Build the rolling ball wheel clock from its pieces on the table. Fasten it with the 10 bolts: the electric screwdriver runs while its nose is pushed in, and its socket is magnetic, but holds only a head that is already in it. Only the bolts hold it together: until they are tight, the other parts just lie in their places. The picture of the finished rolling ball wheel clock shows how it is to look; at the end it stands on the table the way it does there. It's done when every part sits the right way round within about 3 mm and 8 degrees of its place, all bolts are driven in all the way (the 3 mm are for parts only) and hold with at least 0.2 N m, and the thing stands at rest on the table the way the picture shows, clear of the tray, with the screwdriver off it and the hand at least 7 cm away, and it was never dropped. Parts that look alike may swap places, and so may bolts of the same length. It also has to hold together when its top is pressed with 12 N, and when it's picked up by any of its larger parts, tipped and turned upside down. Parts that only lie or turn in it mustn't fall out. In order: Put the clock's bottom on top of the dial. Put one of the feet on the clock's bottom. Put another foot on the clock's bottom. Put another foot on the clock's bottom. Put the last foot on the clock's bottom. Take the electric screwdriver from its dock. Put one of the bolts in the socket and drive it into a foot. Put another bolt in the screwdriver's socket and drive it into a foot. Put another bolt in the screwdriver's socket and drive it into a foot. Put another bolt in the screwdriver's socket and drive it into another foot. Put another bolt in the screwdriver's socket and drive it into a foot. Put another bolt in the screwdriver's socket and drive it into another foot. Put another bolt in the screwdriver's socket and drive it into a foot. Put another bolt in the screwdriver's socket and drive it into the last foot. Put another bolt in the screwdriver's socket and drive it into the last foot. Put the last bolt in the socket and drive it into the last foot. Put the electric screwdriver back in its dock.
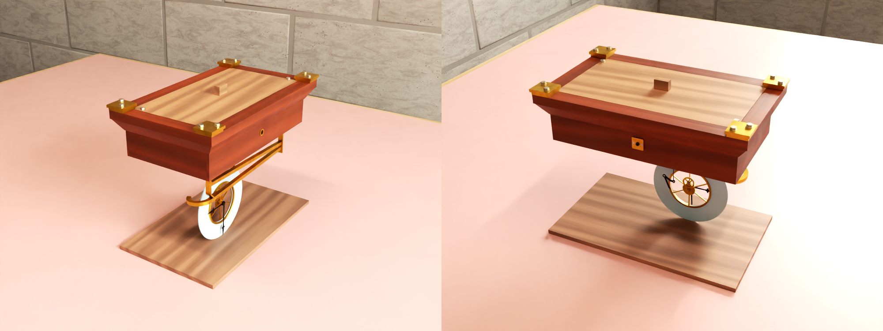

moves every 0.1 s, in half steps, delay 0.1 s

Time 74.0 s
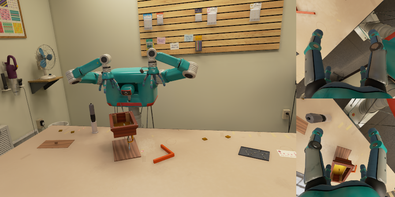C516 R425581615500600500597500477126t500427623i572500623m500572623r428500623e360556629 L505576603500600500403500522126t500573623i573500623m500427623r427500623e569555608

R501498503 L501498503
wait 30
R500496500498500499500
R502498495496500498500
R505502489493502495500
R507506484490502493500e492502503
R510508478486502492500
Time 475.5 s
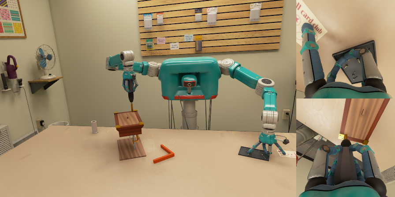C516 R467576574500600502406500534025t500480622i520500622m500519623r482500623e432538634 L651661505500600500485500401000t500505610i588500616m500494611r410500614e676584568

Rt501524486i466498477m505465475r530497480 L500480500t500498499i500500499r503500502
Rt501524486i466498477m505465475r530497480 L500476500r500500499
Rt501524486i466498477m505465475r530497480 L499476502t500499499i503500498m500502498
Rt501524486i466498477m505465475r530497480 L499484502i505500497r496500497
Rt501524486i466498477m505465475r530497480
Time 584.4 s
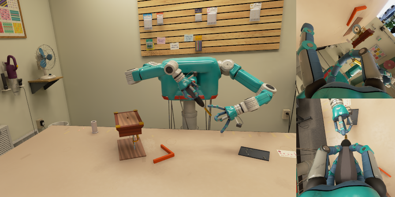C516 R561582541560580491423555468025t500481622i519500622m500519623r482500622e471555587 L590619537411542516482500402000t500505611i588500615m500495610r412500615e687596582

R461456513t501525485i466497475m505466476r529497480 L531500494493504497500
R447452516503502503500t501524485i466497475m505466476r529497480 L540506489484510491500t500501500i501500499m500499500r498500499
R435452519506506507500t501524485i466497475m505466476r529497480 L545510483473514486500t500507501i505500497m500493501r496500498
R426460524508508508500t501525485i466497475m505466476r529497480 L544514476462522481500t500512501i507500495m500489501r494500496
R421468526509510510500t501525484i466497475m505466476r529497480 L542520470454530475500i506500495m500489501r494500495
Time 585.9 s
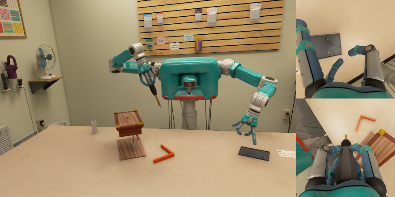C516 R494563560530595495405531504025t500481622i519500622m500519623r482500622e439538618 L624638513475597507404476490021t500517611i596500609m500483611r407500612e679580568

R408494534507514514500t501525485i466497475m505466476r529497480 L530526472483548469500
R408498529506516516500t501525485i466497475m505466476r529497480 L526534476488542473500
R407496527506516516500t501524485i466497475m505466476r529497480 L519534482491534481500
R408492525506514516500t501524485i466497475m505466476r529497480 L516532489493522486500
R409490528504514515500t501525485i466497476m505466476r529497481 L511526496495510491500
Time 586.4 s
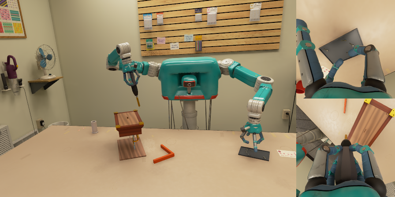C516 R468563567516599498403516519025t500481622i519500622m500519623r482500622e433536631 L631648506499600501404499527021t500517611i596500609m500483611r407500612e672580565

R406492529504516515500t501525485i466497476m505466476r529497481 L503520499
R411498528504516515500t501525485i466497475m505466476r529497480 L499510502
R416502526504514515500t501524485i466497475m505466476r529497480 L501502503
R434506521501510512500t501524485i466497475m505466476r529497480
R455508517500508509500t501524485i466497475m505466476r529497480 L501496503
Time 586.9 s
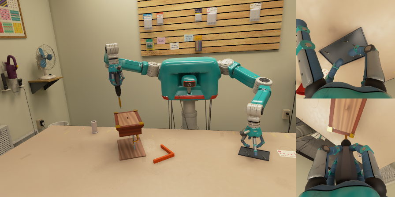C516 R444565573503600500406503533025t500481622i519500622m500519623r482500622e431536641 L632651506500600500404500528021t500517611i596500609m500483611r407500612e671581565

R476508509t501525485i466497475m505466476r529497480
R489506504501502503500t501525485i466497475m505466476r529497480
Rt501524485i466497475m505466476r529497480
R502496501t501524485i466497475m505466476r529497480
Rt501524485i466497475m505466476r529497480
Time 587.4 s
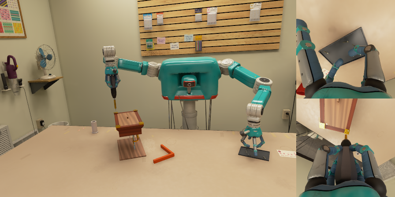C516 R440567574500600501406500535025t500481622i519500622m500519623r482500622e430536643 L632651506500600500404500528021t500517611i596500609m500483611r407500612e671581565

Rt501525485i466497475m505466476r529497480
Rt501525485i466497475m505466476r529497480
Rt501524485i466497475m505466476r529497480
Rt501524485i466497475m505466476r529497480
Rt501524485i466497475m505466476r529497480
Rt501525485i466497476m505466476r529497481
Rt501525485i466497476m505466476r529497481
Rt501524485i466497475m505466476r529497480
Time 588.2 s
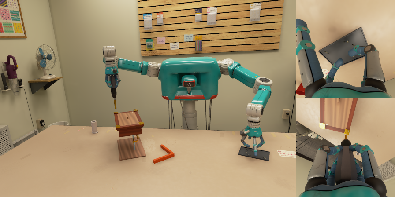C516 R440567574500600500406500535025t500481622i519500622m500519623r482500622e430536642 L632651506500600500404500528021t500517611i596500609m500483611r407500612e671581565

Rt501524485i466497475m505466476r529497480
Rt501524485i466497475m505466476r529497480
Rt501525485i466497476m505466476r529497481
Rt501525485i466497476m505466476r529497481
Rt501524485i466497475m505466476r529497480
Rt501524485i466497475m505466476r529497480
Rt501524485i466497475m505466476r529497480
Rt501525485i466497476m505466476r529497481
Rt501525485i466497476m505466476r529497481
R504494500t501524485i466497475m505466476r529497480
R506496496t501524485i466497475m505466476r529497480e502494496
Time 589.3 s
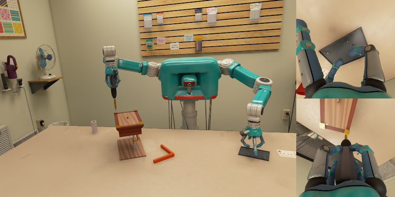C516 R440567574500600500406500535025t500481622i519500622m500519623r482500622e430536642 L632651506500600500404500528021t500517611i596500609m500483611r407500612e671581565

R507500494t501524485i466497475m505466476r529497480
R505500498t501525485i466497476m505466476r529497481
R502500501t501525485i466497476m505466476r529497481
R501498503t501524485i466497475m505466476r529497480
Rt501524485i466497475m505466476r529497480
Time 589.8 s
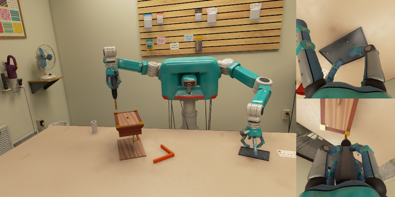C516 R441569573500600501406500535025t500481622i519500622m500519623r482500622e430536642 L632651506500600500404500528021t500517611i596500609m500483611r407500612e671581565

Rt501524485i466497475m505466476r529497480
Rt501525485i466497476m505466476r529497481
Rt501525485i466497476m505466476r529497481
Rt501524485i466497475m505466476r529497480
Rt501524485i466497475m505466476r529497480
Rt501524485i466497475m505466476r529497480
Rt501525485i466497475m505466476r529497481
Rt501525485i466497475m505466476r529497481
Rt501524485i466497475m505466476r529497480
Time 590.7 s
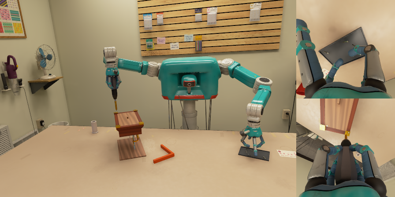C516 R441569573500600500406500535025t500481622i519500622m500519623r482500622e430536642 L632651506500600500404500528021t500517611i596500609m500483611r407500612e671581565

R501496503t501524485i466497475m505466476r529497480
R501498503t501524485i466497475m505466476r529497480
R501498503t501525485i466497475m505466476r529497481
R501498503t501525485i466497475m505466476r529497481
R501498503t501524485i466497475m505466476r529497480
R501498503t501524485i466497475m505466476r529497480
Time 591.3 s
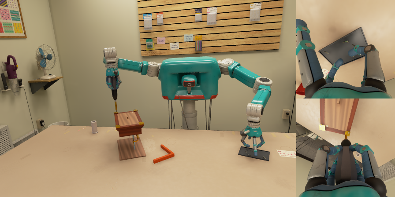C516 R441570573500600500406500535025t500481622i519500622m500519623r482500622e430536642 L632651506500600500404500528021t500517611i596500609m500483611r407500612e671581565

R501498503t501524485i466497476m505466476r529497481
Rt501525485i466497475m505466476r529497481
R501496503t501525485i466497475m505466476r529497481
R501498503t501524485i466497475m505466476r529497481
R501498503t501524485i466497475m505466476r529497480
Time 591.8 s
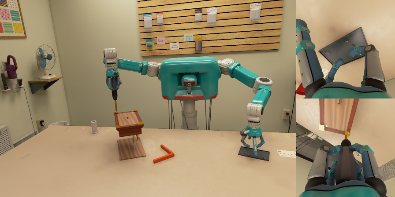C516 R441571573500600500406500535025t500481622i519500622m500519623r482500622e430536642 L632651506500600500404500528021t500517611i596500609m500483611r407500612e671581565

R501496503t501524485i466497476m505466476r529497481
Rt501525485i466497475m505466476r529497481
Rt501525485i466497475m505466476r529497481
Rt501525485i466497475m505466476r529497481
Rt501524485i466497475m505466476r529497480
Rt501524485i466497475m505466476r529497480e497524492
Rt501524485i466497475m505466476r529497481
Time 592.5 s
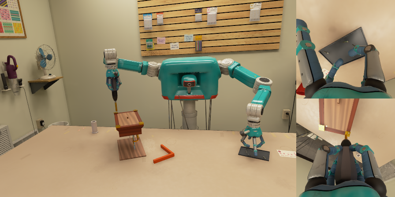C516 R441571573500600500406500535025t500481622i519500622m500519623r482500622e430538642 L632651506500600500404500528021t500517611i596500609m500483611r407500612e671581565

Rt501525484i466497475m505466476r529497480
Rt501525484i466497475m505466476r529497480
Rt501524485i466497475m505466476r529497480
Rt501524485i466497475m505466476r529497480
Rt501524485i466497475m505466476r529497481
Rt501525485i466497475m505466476r529497481
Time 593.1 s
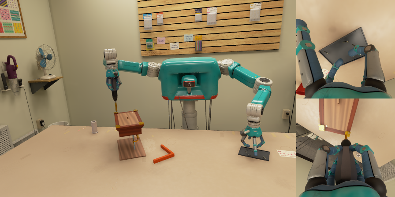C516 R441571573500600500406500535025t500481622i519500622m500519623r482500622e430539641 L632651506500600500404500528021t500517611i596500609m500483611r407500612e671581565

Rt501525485i466497475m505466476r529497481
R501496503t501525485i466497476m505466476r529497481
R501500503t501524485i466497475m505466476r529497480
R501504503t501524485i466497475m505466476r529497480
R501506503t501524485i466497475m505466476r529497481
Rt501524485i466497476m505466476r529497481
Rt501524485i467497476m505466476r529497481
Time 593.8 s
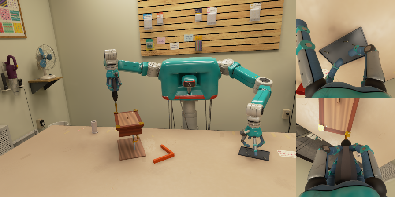C516 R442573573500600500406500535025t500481622i519500622m500519623r482500622e430540642 L632651506500600500404500528021t500517611i596500609m500483611r407500612e671581565

Rt501524485i467497476m505466476r529497481
Rt501524485i466497476m505466476r529497481
Rt501524485i466497476m505466476r529497481
R499504502t501524485i467497476m505466476r529497481
Rt501524485i467497476m505466476r529497481
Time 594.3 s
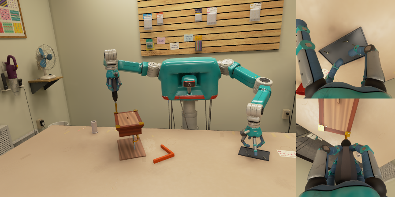C516 R441573573500600500406500535025t500481622i519500622m500519623r482500622e430540642 L632651506500600500404500528021t500517611i596500609m500483611r407500612e671581565

Rt501524485i466497476m505466476r529497481
R502504501t501524485i466497476m504466476r529497481
Rt501524485i467497476m504466476r529497481
R499504502t501524485i467497476m504466476r529497481
R499504502t501524485i467497476m504466476r529497481
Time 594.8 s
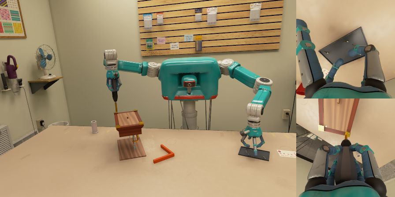C516 R442573573500600500406500535025t500481622i519500622m500519623r482500622e430540642 L632651506500600500404500528021t500517611i596500609m500483611r407500612e671581565

Rt501524485i466497476m504466476r529497481
Rt501524485i466497476m504466476r529497481
Rt501524485i467497476m504466476r529497481
R501506503t501524485i467497476m504466476r529497481
Rt501524485i467497476m504466476r529497481
